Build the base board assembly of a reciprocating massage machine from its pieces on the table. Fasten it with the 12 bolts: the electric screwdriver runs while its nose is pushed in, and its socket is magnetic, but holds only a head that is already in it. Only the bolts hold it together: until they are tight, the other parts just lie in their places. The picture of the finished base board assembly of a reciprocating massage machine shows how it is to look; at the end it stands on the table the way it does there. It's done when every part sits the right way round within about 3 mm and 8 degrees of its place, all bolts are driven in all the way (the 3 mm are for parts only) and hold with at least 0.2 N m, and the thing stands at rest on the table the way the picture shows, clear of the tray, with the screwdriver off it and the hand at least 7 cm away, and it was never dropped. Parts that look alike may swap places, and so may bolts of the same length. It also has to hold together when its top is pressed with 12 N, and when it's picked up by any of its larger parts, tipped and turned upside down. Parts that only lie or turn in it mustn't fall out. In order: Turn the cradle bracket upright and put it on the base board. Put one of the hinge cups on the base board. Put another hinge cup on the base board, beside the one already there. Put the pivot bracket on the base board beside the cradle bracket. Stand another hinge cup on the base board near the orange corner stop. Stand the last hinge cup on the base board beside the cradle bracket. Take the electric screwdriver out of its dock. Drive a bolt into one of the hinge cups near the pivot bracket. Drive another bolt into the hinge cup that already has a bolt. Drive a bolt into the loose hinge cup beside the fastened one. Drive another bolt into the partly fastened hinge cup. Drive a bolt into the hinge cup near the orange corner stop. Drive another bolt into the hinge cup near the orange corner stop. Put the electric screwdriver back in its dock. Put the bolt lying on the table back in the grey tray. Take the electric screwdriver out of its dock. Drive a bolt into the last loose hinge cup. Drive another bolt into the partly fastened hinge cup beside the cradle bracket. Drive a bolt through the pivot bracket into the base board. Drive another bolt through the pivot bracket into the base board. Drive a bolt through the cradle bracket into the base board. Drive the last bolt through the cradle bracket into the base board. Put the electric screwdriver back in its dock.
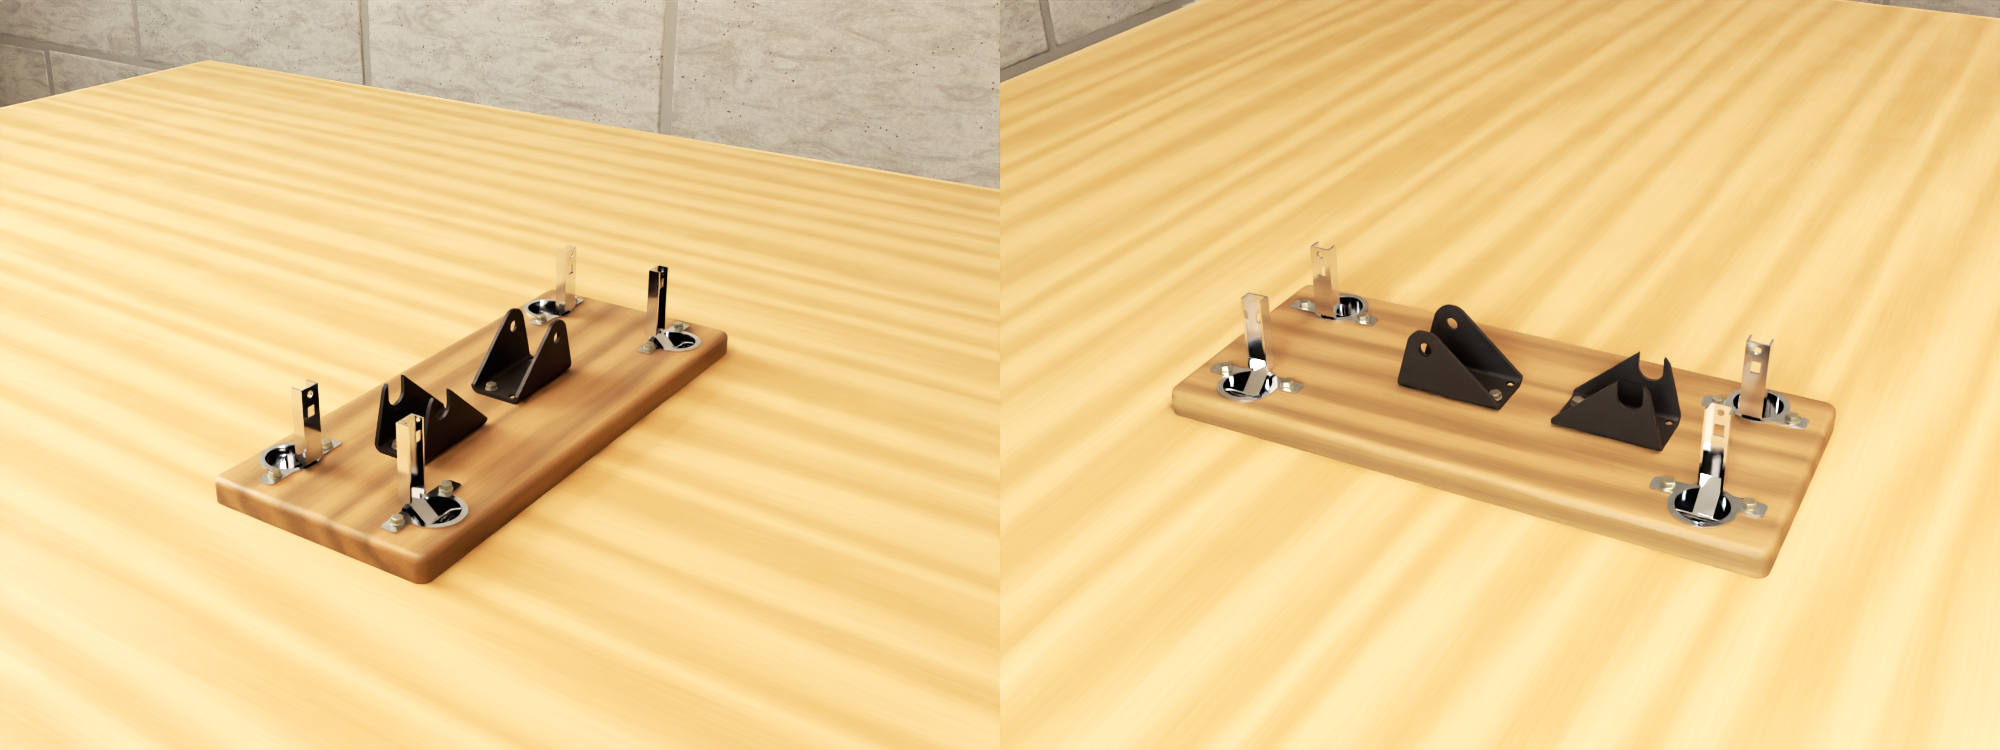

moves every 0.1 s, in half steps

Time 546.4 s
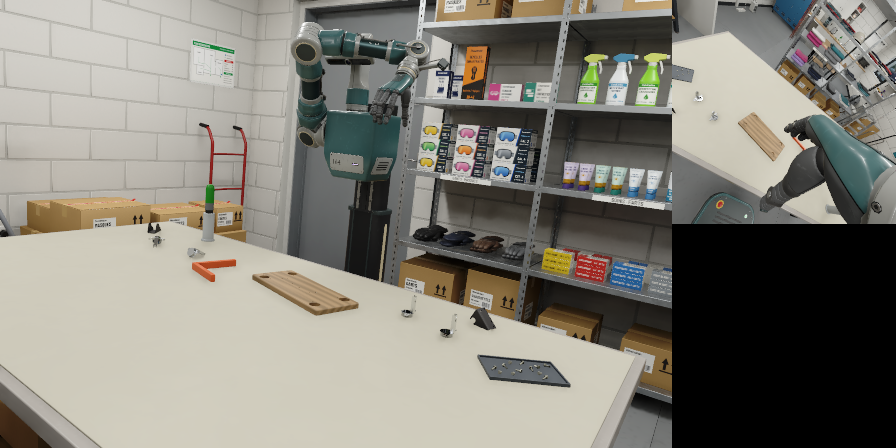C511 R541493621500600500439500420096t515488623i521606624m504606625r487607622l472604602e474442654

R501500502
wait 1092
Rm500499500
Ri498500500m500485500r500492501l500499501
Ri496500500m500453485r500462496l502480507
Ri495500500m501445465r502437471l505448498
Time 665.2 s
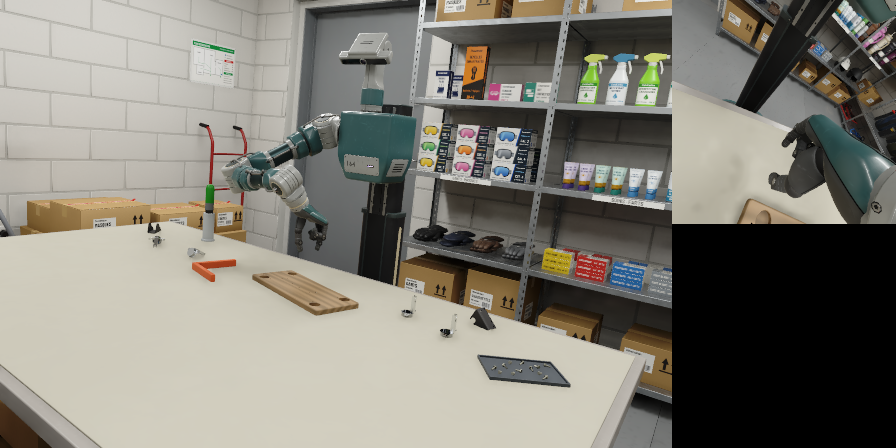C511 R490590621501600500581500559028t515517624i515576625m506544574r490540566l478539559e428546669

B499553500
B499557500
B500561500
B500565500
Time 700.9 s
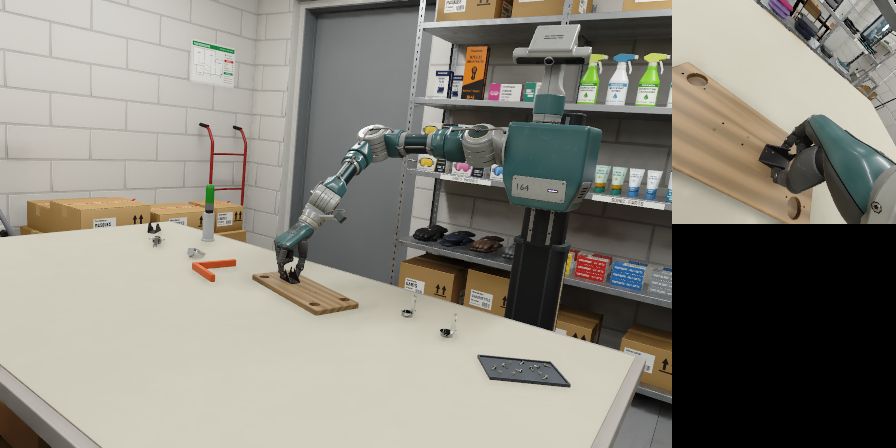C511 R478601585499600500421500439015t515525624i515566625m506545563r490543556l478542551e533510663

hold
R503502503
hold
R503502501
hold
hold
hold
hold
hold
hold
hold
hold
hold
hold
hold
hold
hold
hold
hold
hold
hold
hold
hold
hold
hold
hold
hold
hold
hold
Rt501510498
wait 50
Rt501509498i501492498
hold
Rt501508498i501493498
Rt501506499i501495499
Rt500502500i500499500
R503498501t500499500i500501500
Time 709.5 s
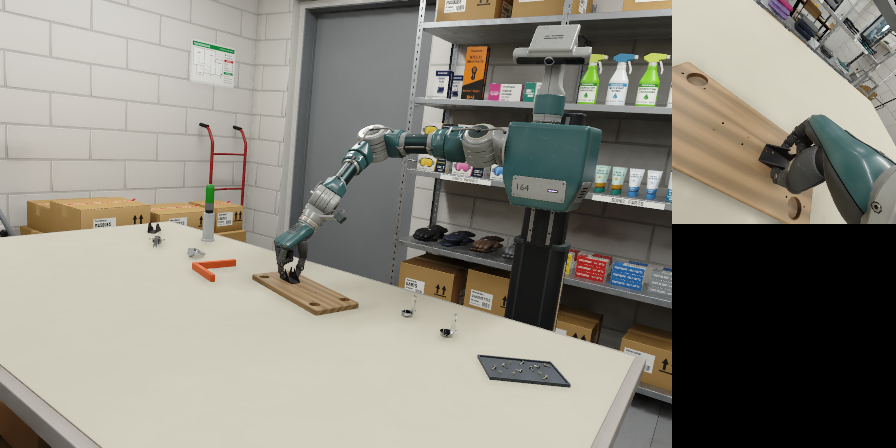C511 R478601585499600500421499439016t515525625i515567625m506545563r490543556l478542551e533510663

R503488501t500498500i500502500
R503478501t500497500i500502500
R503462501t500497500i500503500
R504456500t500495500i500507500m500499503r500499502l500499501
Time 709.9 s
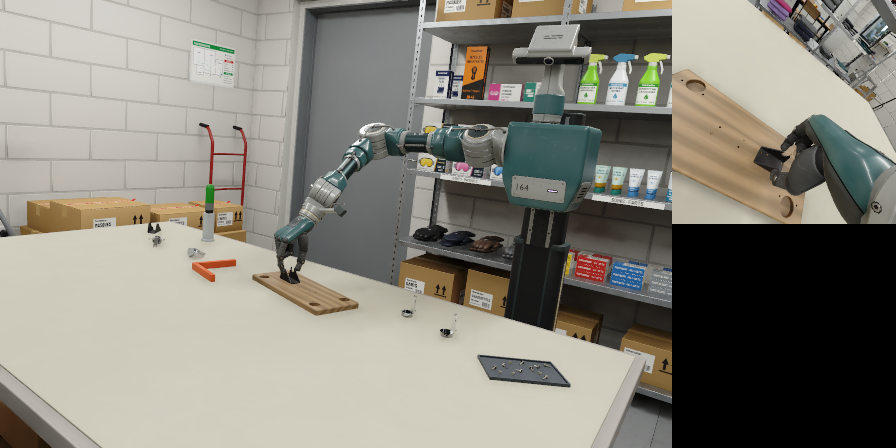C511 R478595586499600500421499439021t515521625i515570625m506545563r490543556l478542551e533509664

R504464500i500506500m500500506r500496504l501497503
R504476500500498500500m500500506r500499505l501498505
R504486498m500500506r500499503
Rm500499505r500501505l500500502
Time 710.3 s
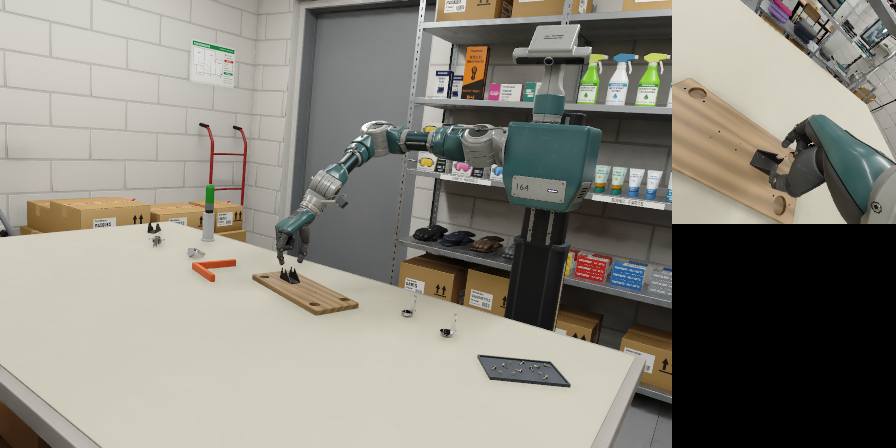C511 R478591585499600500421499438027t515518624i515575625m506544570r490541561l479540555e534507666

Rm500499505l500500503
hold
Rr500500502l500500503
hold
Rr500499501
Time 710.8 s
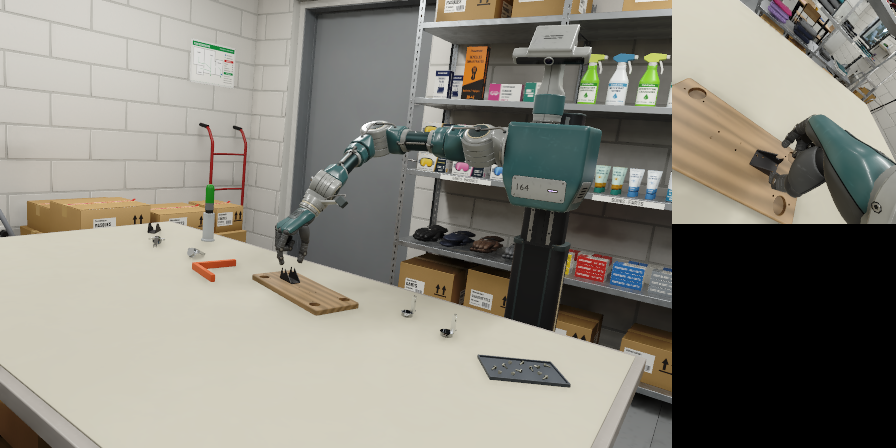C511 R478591586499600500421500438026t515518624i515576625m506543574r490540566l478539559e534506666

Rr500499501l500500501
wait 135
R509496496
R518490490t500501500i500499500
R534488479500498500500
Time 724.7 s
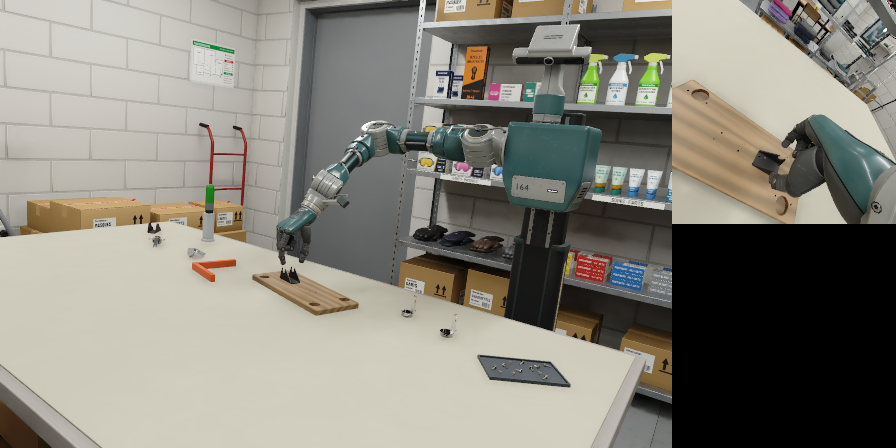C511 R479590584499600500421500438026t515518624i515576625m506543574r490540566l478539560e535506666

R555488466500496500500
R570492455500496500500t501504500i501496500
R578494447500496500500t501508499i501492499m500500497r500500498l501500498
R581494446500494500500t501513498i501488498r500500497l501500497
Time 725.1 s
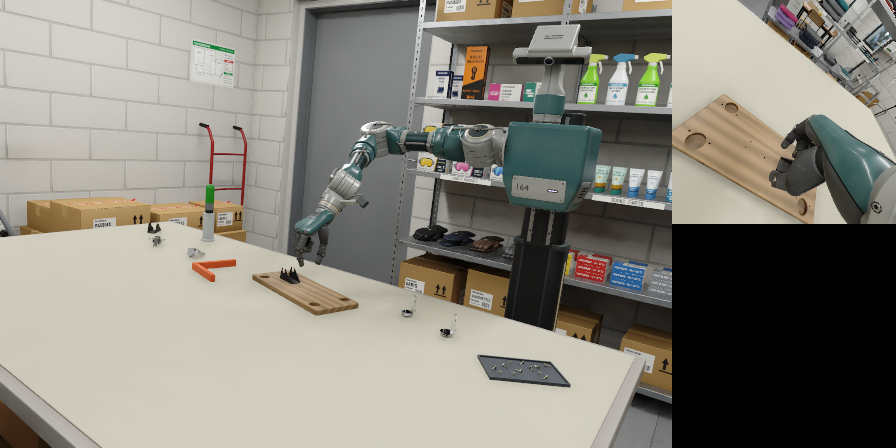C511 R491588577499600500423499436023t515520625i515573625m506543574r490540566l478539560e534507665

R581496446500494500500t499500500i499500500m500500501r500500501l500500501
R579496447500496500500t499496501i499504501r500500502l500500502
R579494447500496500500t499495501i499505501m500500502l500500502
R579492447500494500500t500498500
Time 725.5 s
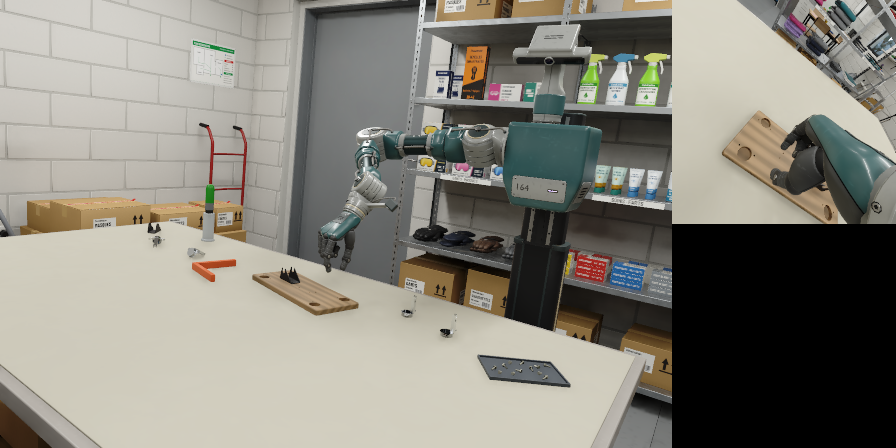C511 R510587563499600500425499433019t515523624i515571625m506543574r490540566l479539560e531513659

R580494449500494500500t500501500i500499500
R580496449500494500500
R578496447500494500500e483532449
R578494447500494500500t500503499i500497499
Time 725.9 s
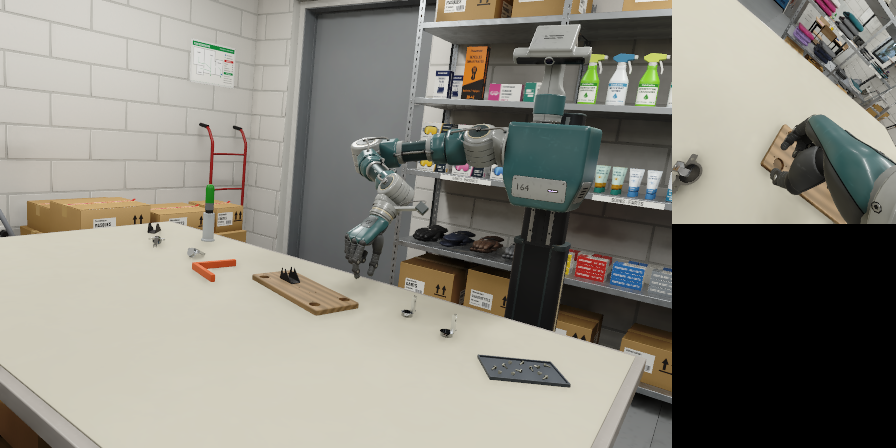C511 R527586552499600500429499430018t515524624i515570625m506543574r490540566l479539560e527520649

R578494447500494500500t501508499i501493499m500500498r500500498l500500498
R580494449t501512498i501489498m500500497r500500497
R580494449500496500500t501511498i501489498m500500497l501500497
R580494449500494500500t499496501i499503501m500500499r500500499l501500500
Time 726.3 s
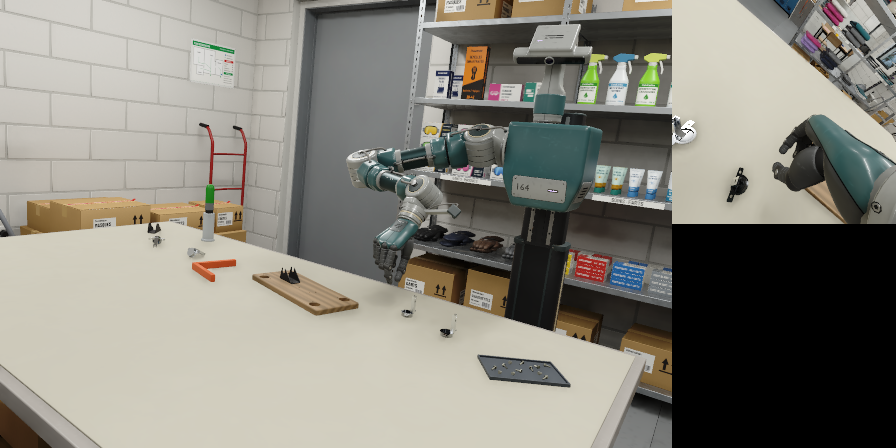C511 R544585540499600499431499428003t516534623i516561624m506543571r490540564l479539558e525530634

R580496449500494500500t499493502i499506502m500500502r500500502l500500502e502538417
R579494447500494500500l500500502
R579494447500494500500t500498500i500501500m500500502
R578496449500496500500m500501502r500500501
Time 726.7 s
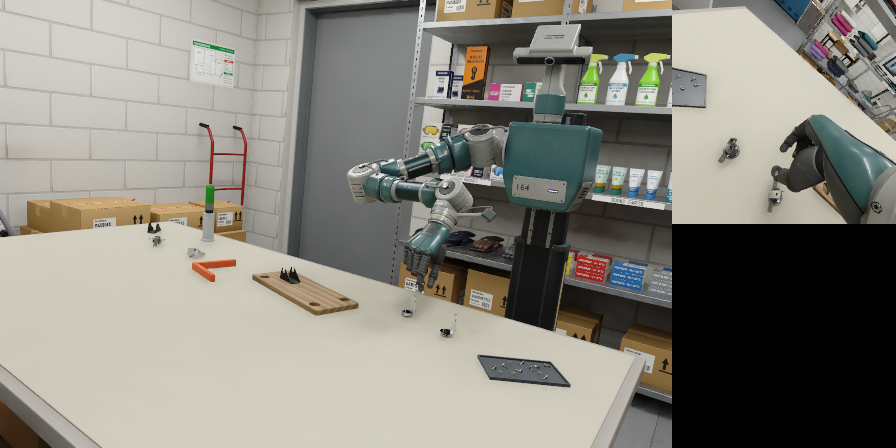C511 R559584530499600499434499425012t515528625i515566626m506543573r490540565l479539559e527539614

R576496453500496500500t500501500e522526413
R562494463500496500500
R541496474
R522498486500498500500
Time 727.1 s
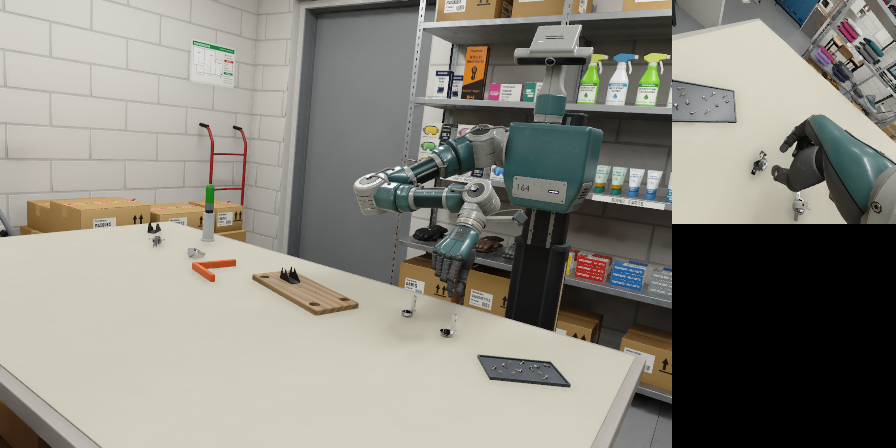C511 R574583520499600499436499423011t515528624i516566625m507544574r490540566l479539559e531544599

hold
hold
hold
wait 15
R504502498
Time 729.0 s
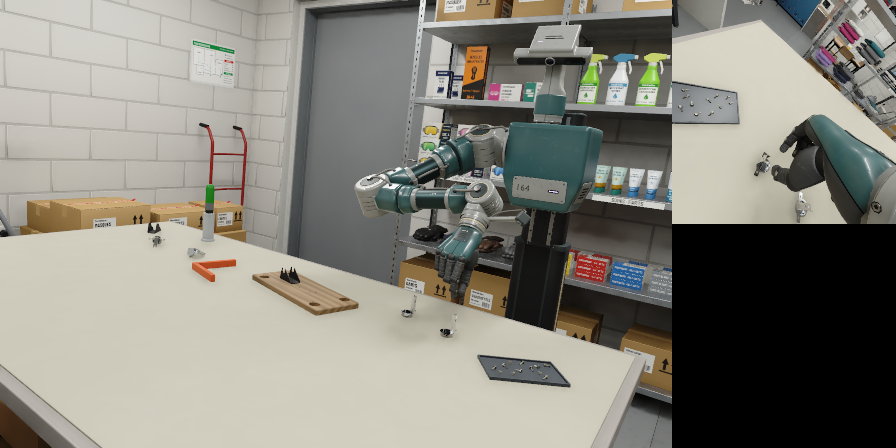C511 R574583520499600499437499423011t515528625i516566625m507544574r490540566l479539559e532544598

R503510497
R501522493
R497534488500498500500
R497542488502496499500
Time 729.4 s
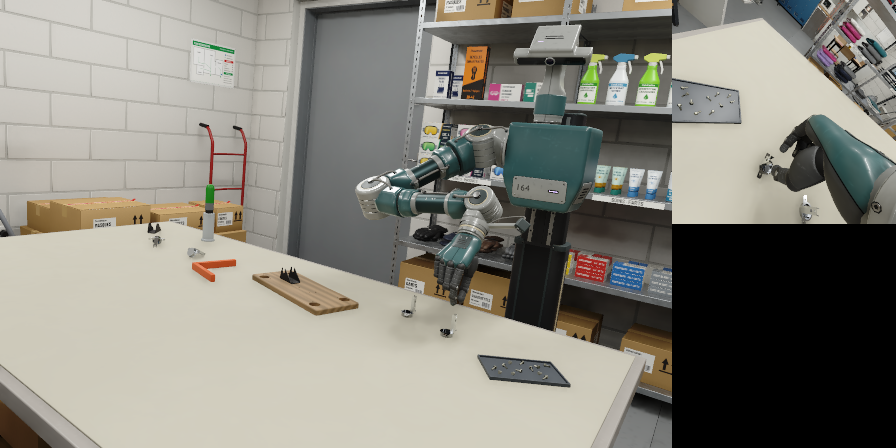C511 R574587518500600499437499423011t515528625i516566625m507544574r490540566l479539559e533546598

R501542493
R503536497
R502528499
R500520500
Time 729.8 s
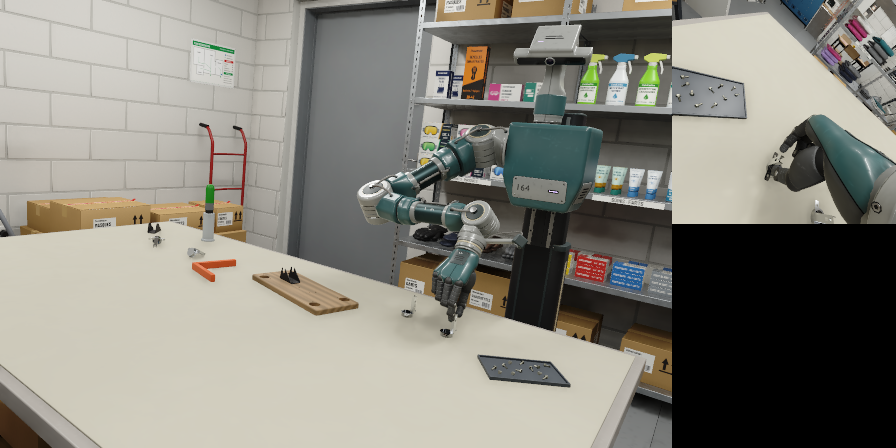C511 R574596517500600500438500422011t515528625i516566625m507544574r490540566l479539559e534549599

R502512499e499498503
hold
R503500501
hold
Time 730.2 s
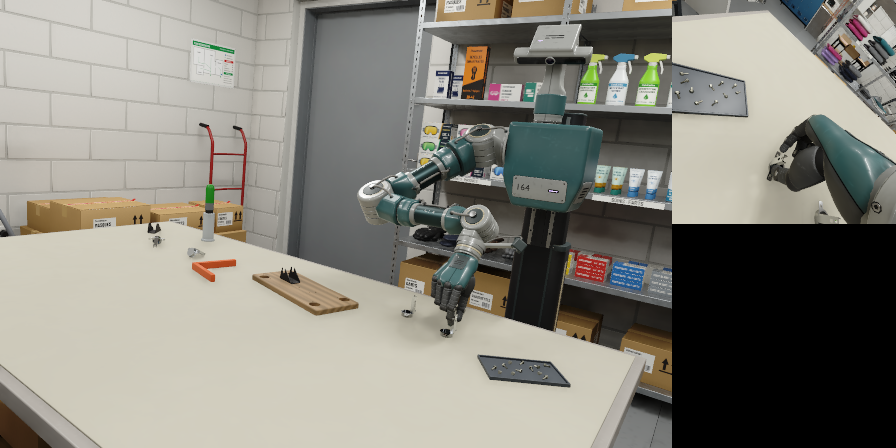C511 R574598517500600500438500422011t515528625i516566625m507544574r490540566l479539559e534549599

hold
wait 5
R500500500t500501500i499501500
Rt500505500i500497500
hold
